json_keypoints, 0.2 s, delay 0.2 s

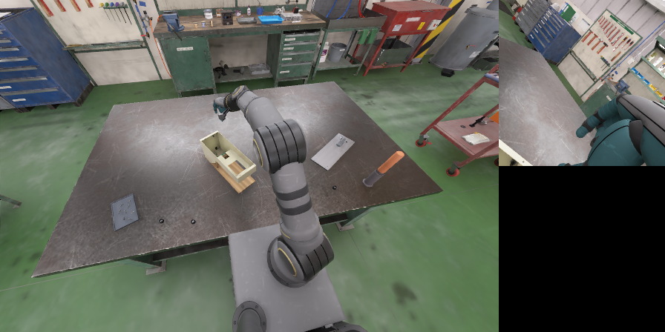R 647 154 1032, 23 19 -95, 86 42 29, 22, tips 13 15 104, 13 63 106, 5 36 62. Base. Camera 12 145 1493, 58 -12 -81, -20 -98 0
{"arm": {"points": [619.6, 131.0, 1146.1, 628.9, 145.4, 1025.5, 664.9, 163.0, 1037.6], "thumb": [12.9, 15.3, 104.0], "index": [13.0, 63.4, 105.6], "middle": [5.1, 36.2, 62.4]}, "base": [0.0, 0.0, 0.000]}

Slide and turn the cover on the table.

{"arm": {"points": [640.7, 205.7, 1071.7, 659.1, 216.8, 951.8, 693.1, 236.4, 966.1], "thumb": [13.0, 15.2, 104.0], "index": [12.7, 64.0, 104.9], "middle": [5.1, 36.4, 61.8]}, "base": [0.1, 0.2, 0.000]}
